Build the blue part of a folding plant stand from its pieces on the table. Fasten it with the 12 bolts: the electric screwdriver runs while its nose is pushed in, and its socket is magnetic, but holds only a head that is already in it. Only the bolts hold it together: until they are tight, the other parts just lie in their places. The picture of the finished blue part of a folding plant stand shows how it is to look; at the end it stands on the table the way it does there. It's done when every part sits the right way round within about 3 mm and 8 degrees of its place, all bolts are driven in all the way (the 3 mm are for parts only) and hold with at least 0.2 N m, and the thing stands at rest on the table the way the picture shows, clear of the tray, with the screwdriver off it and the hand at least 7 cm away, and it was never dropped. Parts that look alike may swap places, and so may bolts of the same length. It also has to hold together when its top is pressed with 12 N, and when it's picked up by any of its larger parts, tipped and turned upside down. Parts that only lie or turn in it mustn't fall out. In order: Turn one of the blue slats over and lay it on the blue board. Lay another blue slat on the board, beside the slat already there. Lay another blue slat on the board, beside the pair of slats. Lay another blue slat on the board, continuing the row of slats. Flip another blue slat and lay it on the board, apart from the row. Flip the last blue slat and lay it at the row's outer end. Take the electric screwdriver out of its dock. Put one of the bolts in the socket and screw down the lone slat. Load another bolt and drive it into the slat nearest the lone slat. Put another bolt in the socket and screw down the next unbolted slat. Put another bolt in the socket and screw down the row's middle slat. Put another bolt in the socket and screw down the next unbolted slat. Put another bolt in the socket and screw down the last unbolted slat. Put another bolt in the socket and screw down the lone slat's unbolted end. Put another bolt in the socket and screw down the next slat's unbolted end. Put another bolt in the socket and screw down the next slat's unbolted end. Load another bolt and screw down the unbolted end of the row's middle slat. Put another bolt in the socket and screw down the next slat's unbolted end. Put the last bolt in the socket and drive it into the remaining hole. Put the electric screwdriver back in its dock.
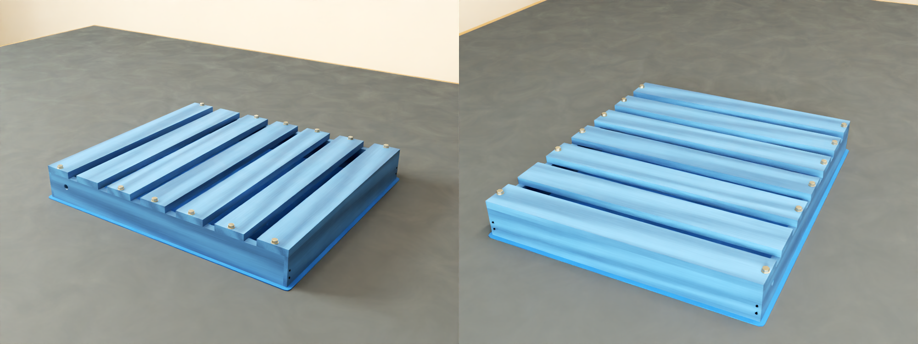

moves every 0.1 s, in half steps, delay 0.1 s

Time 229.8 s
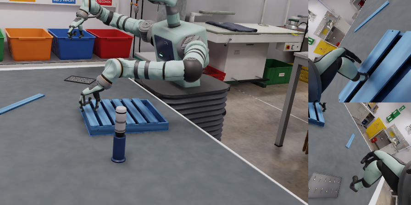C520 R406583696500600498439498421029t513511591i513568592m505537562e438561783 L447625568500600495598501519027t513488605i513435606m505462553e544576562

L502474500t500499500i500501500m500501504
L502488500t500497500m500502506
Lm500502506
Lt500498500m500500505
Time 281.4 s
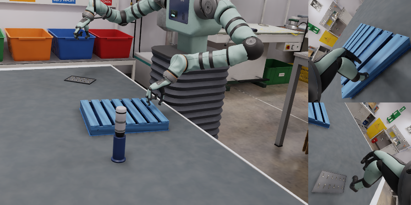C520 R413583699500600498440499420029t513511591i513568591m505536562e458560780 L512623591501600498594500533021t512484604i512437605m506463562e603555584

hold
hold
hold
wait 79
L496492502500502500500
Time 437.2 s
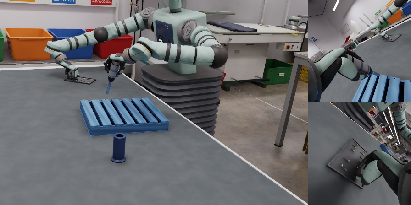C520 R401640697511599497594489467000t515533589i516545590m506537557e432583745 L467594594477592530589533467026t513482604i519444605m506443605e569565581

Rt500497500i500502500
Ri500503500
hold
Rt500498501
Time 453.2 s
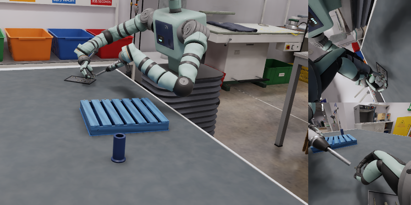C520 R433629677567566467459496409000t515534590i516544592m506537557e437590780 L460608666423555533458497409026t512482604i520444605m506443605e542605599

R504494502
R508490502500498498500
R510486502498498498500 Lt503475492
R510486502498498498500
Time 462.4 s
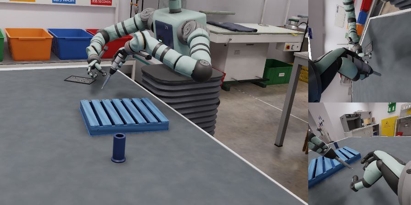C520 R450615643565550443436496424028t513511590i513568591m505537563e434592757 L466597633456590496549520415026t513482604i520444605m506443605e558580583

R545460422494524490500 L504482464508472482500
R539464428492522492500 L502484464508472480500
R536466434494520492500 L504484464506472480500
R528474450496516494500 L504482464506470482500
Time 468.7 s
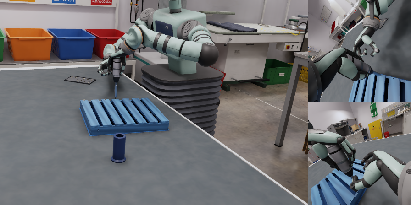C520 R465605616555540427420500440028t513511590i513568591m505537563e453608732 L469599611498600499592501462026t513482604i520444605m506443605e560564580

R526512476 L502500502
R524512478 L502500502
R518508484
R512504488
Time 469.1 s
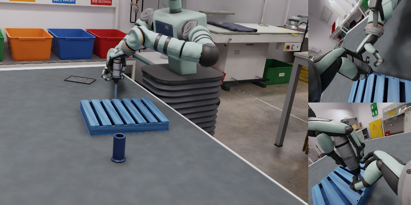C520 R470609610555540427420500440028t513511590i513568591m505537563e458609728 L469599611498600499592502462026t513482604i520444605m506443605e561565580

R508502492
R504500498
R502498502 Li498513496
Rm501500500
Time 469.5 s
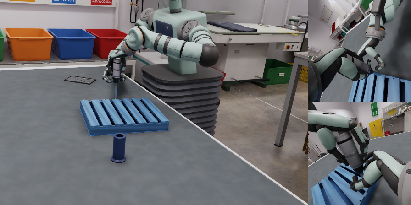C520 R471609609555540427420500440029t513511590i513568591m505537563e459609727 L469599611498600499592502462026t513482604i520444605m506443605e561565580

hold
Rt501504500i501496500
Rt501505500i501495500
Ri501495500
Rt500503500i500495500
Ri500495500
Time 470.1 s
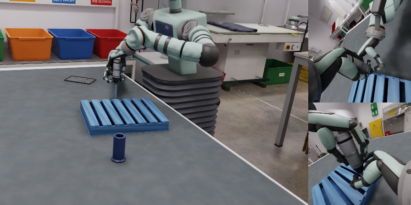C520 R471609609555540427420500440022t514516590i514563591m506537562e459609727 L469599611498600499592502462026t513482604i520444605m506443605e561565580

Ri500495500
Rt500502500i500495500
Rt501504500i501495500
Rt501504500i500501500
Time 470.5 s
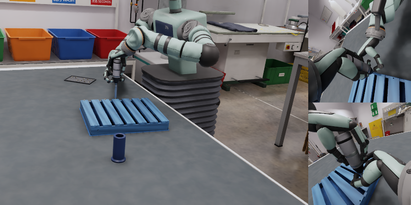C520 R471609609555540427420500440017t513518591i514557592m506537562e459609727 L469599611498600499592502462026t513482604i520444605m506443605e561565580

Rt501504500i500501500
Rt501503500 L500498504
Rt500499499i500498499
Rt500505498i501492497m500500498
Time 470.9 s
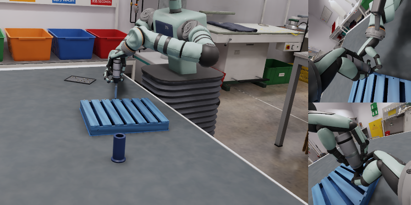C520 R471610609555540427420500440014t514521591i514558592m506537562e459609727 L469600611498600499592501462026t513482604i520444605m507443605e561565580

Rt501511496i502488495m500500497
Rt501514495i502486494
Rm500500497
Rt502513495i503486494
Rm500500497
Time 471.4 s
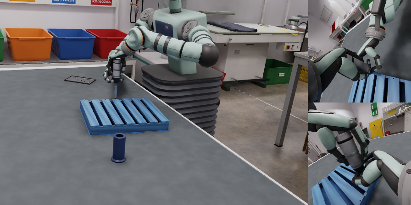C520 R471610609555540427420500440010t514524590i514556591m506537559e459610727 L469600611498600499592501462026t514482604i520444605m507443605e560565580

hold
Ri502486493m500500497 Lm499511496
hold
Rm500500498
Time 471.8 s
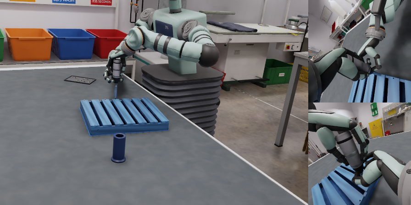C520 R471610609555540427420500440010t514524590i516556592m506537556e459610727 L469600611498600499592501462026t514482605i520444605m506443605e560565580

Rm500500498 Lt502479494i498511497m499509497
Lt501492498i499504499m500504499
Rm500501498 Lt500501500i500499500m500499500
L502500502t500501500i500499500
Lt500501500i500498500m500498500
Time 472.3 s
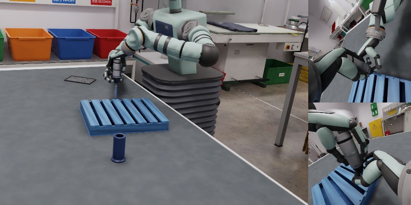C520 R471610609555540427420500440010t514524590i516556592m506538553e459610727 L469600611498600499592502462029t514484604i520443605m506442606e561565580

Rt502513495 Lt500501500i500498500m500498500
Lt500504500i500494500m500494500
Lt499503500
Lt499502500
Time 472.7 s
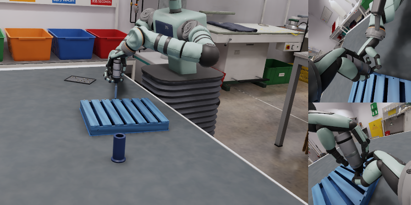C520 R471610609555540427420500440011t514524590i516556592m506538552e459610727 L469600611498600499592502462038t513487605i520438605m506437606e561565580

L500498504500500500500t499499500m499499500
Rt503513495
L502496502t500498500
hold
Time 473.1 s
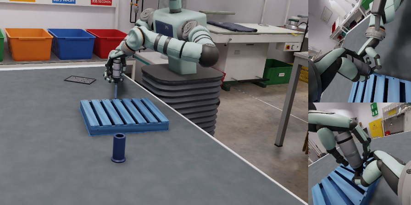C520 R471610609555540427420500440011t515524590i516556592m506538552e459610727 L469600611497600499592502462038t513487605i520436605m505436606e561565580

L502496504500500496500
L500496504500500492500
L500500504
L500504502
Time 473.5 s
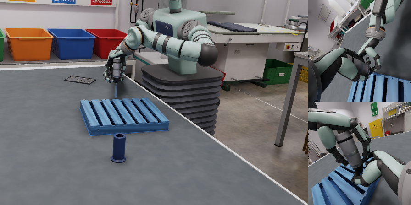C520 R471610609555540427420500440011t515524590i516556592m506538552e459609727 L469600611501600499592499462037t513486605i520436605m505436606e559564580

R502498502 L502506502
R502498502 L502506502
R502500502 L502508502
R500502502 L502510502t500499500
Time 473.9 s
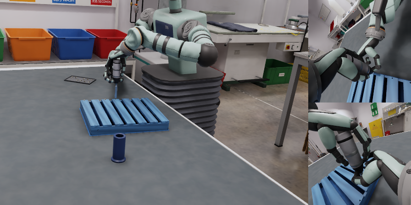C520 R471610609555540427420500440011t515524590i516556592m506538552e460610727 L469600611500600499592499462037t513486605i520436605m505436606e559565580

R500502502 L502510502
R502502502
L502508502
hold
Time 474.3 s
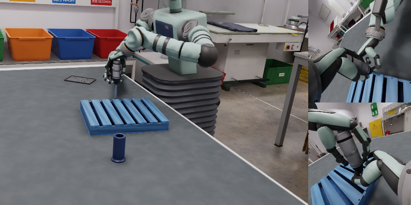C520 R471611609555540427420500440010t515524590i516556591m506538552e460610727 L469601611500600499592499462037t513485605i520436605m505436606e559565580

L502506500500500498500i500506500m500506500
hold
L500506502i500506500m500506500
R502498502 Li500506500m500506500
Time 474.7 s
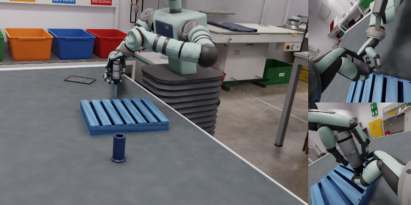C520 R471611609555540427420500440010t515524590i516556592m506538552e460610727 L469601611501600499592499462031t513485605i520442606m505441606e559565580

L502506502i500506500m500501500
Rt502512495 Lt500496500i499502500m500503499
Lt501486497i498506498m500507497
Lt502477494i498511496m500512495
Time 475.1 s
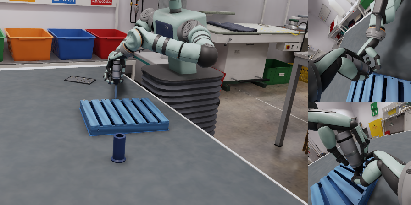C520 R471611609555540427420500440010t516524590i516556592m506538552e460610727 L469601611500600500592500462028t513484604i520444606m505443606e559565580

Lt502475492i498513495m500513494
Lt502474492i498514495m499514494
hold
L502506502
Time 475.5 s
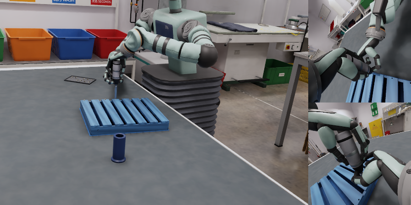C520 R471612609555540427420500440010t516524590i516556592m506538552e460610727 L469601611501600500592499462026t513482604i520444605m505443605e559565580

Lm500514495
R502498502
L502506502
hold
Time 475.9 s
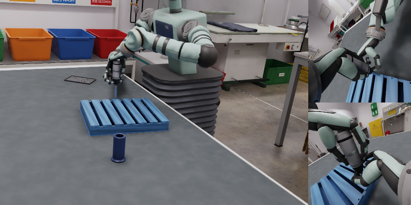C520 R471612609555540427420500440010t516524590i516556592m506538552e460610727 L469602611501600500592499462026t513482604i520444605m505443606e559566580

L502506502
hold
R502498500
L502508500
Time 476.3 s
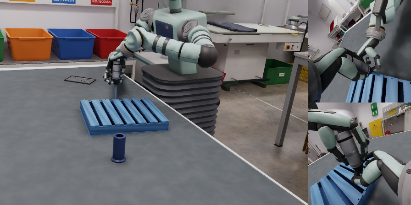C520 R471612609555540427420500440010t516524590i516556591m506538552e460610727 L469602611501600499592499462026t513482604i520444605m505443606e559566580

hold
hold
R502498502
hold
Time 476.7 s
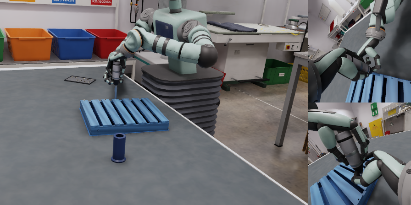C520 R471612609555540427420500440010t516524590i516556591m506538552e460610727 L469602611501600500592499462026t513482604i520444605m505443606e559566580

Rt502512496
R502498502 L502506502
hold
R502498502i501486492 L502508502
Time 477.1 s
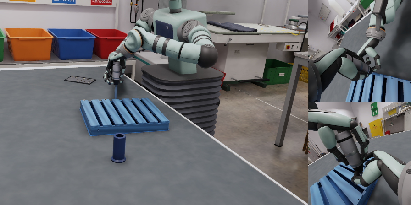C520 R471612609555540427420500440010t516524590i516556591m506538552e460610727 L469602611501600500592499462026t513482604i520444605m505443606e559566580

Lt501475492
R502498502i502486493
Lt502475492
R502500502
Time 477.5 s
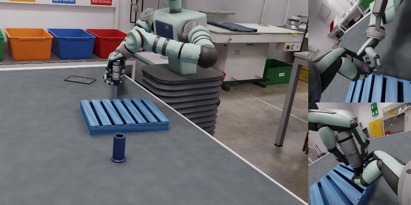C520 R471612609555540427420500440010t516524590i516555591m506538552e460610727 L469602611501600500592499462026t512482604i520444605m505443606e559566580

hold
L502506502
Rt503512496i501485492
L502508502
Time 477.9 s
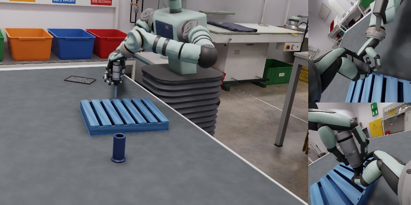C520 R471613609555540427420500439010t516524590i516556591m506538552e460610727 L469602611500600500592499462026t513482604i520444605m505444606e559566580

hold
Ri503486493
hold
Ri502486493
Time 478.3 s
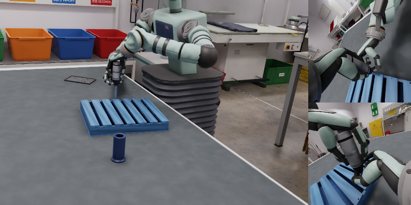C520 R471613609555540427420499440010t516524590i516555591m506538552e460610727 L469602611500600500592499462026t513482604i520444605m505444606e559566580

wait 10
Rt502512496
hold
hold
hold
Lt501475492
hold
hold
hold
hold
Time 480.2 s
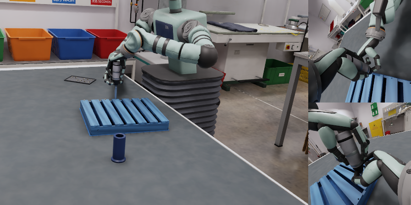C520 R471613609555540427420499440010t515524590i514555591m506538552e460610727 L469602611500600500592499462026t512482604i520445605m505444606e559566580

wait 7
Lt502475492
Li499513496
hold
Li498513496
hold
L502506502
hold
Lm499514494
hold
hold
hold
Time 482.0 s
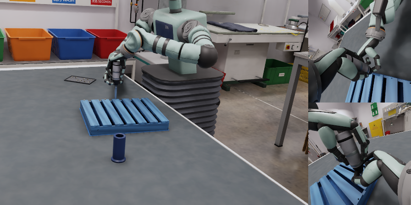C520 R471613609555540427420499440010t515524590i514555591m506538552e460610727 L469602611501600500592499462026t512482604i520445605m504444606e559566580

Rt502512496
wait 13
Lt503475492
Rt501512496
hold
hold
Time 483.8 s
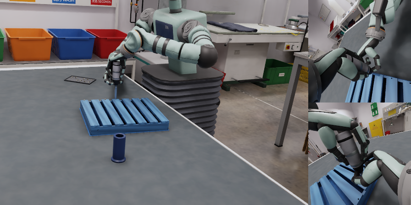C520 R471612609555540427420499440010t515524590i514555591m506538552e460610727 L469602611501600500592499462026t512482604i520445605m504444606e559566580

hold
hold
hold
Lm501514494
hold
hold
Rt502512495
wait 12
Rt501512496
hold
hold
hold
hold
Lt503474492
hold
hold
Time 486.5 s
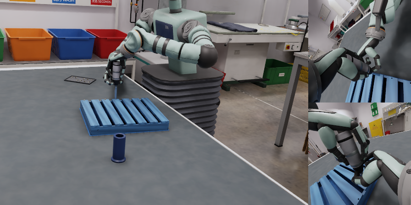C520 R471612609555540427420500440010t515524590i514555591m506538552e460610727 L469602611500600499592499462026t513482604i521445605m506444606e559566580

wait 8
Lt504474492
hold
hold
L502504502
R502496502t501507498i502492497 L502502502
R502494502t500501500i500499500 L502500502
